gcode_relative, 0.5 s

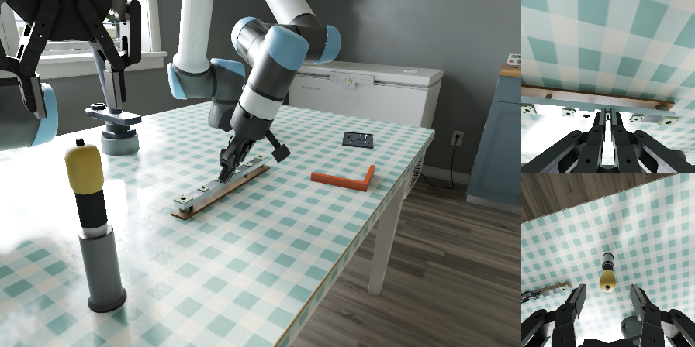R 508 -393 277, -1 0 -100, -26 -97 0, 63. L 424 -48 58, -39 -10 -92, 21 -98 1, 6. Camera 843 -585 342, -49 78 -39, 84 54 3

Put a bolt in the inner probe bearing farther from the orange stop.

T2 G91 G1 X-0.7 Y0.0 Z-5.3 A0.0 B0.0 C0.0 S0.0
